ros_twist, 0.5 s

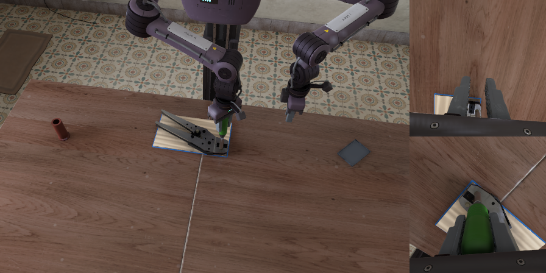R 457 71 191, 1 0 -100, 71 -71 0, 30. L 430 289 257, 1 0 -100, 100 3 1, 20. Base. Camera 1205 103 1170, -58 -8 -81, -15 99 1

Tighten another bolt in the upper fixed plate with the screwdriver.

right_twist: {linear: {x: -0.003, y: 0.000, z: -0.005}, angular: {x: 0.02, y: -0.02, z: 0.00}}
right_gripper: {position: 0.000}
left_twist: {linear: {x: 0.000, y: 0.000, z: 0.000}, angular: {x: 0.00, y: 0.00, z: 0.00}}
left_gripper: {position: 0.020}
cmd_vel: {linear: {x: 0.000, y: 0.000}, angular: {z: 0.000}}
